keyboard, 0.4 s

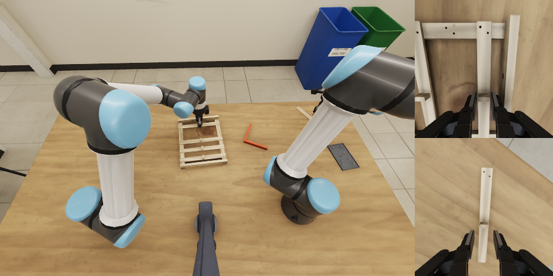R 635 779 666, 1 100 -3, 83 0 56, 34. L -47 810 619, -1 100 0, -13 0 99, 25. Camera 850, 0 85 53, 100 0 0

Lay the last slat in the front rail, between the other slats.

R> d1 i1 e3 j1
